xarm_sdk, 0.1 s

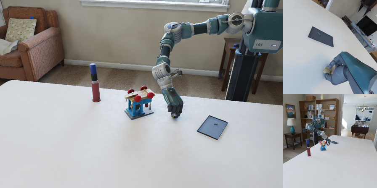R 483 -453 15, 0 2 -100, 76 65 1, 7, tips 15 31 124, 15 61 126, 7 45 63, -10 43 56, -22 42 51. Base. Camera 1397 -486 662, -85 -13 -51, -15 99 1
arm.set_servo_cartesian([482.9, -452.7, 15.0, 179.4, -0.7, 130.9])
arm.set_gripper_position(60)
arm.move_thumb(15.0, 31.1, 124.2)
arm.move_index(15.4, 61.0, 125.6)
arm.move_middle(6.8, 44.6, 63.1)
arm.move_ring(-10.1, 43.3, 55.8)
arm.move_little(-21.7, 42.2, 50.7)
base.move(0.0, 0.0, 0.0)

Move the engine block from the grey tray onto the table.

arm.set_servo_cartesian([482.9, -452.9, 14.3, 179.5, -0.7, 130.9])
arm.set_gripper_position(0)
arm.move_thumb(15.6, 35.5, 123.3)
arm.move_index(15.9, 57.1, 124.6)
arm.move_middle(6.8, 44.6, 64.1)
arm.move_ring(-10.1, 42.3, 56.8)
arm.move_little(-21.1, 41.7, 50.9)
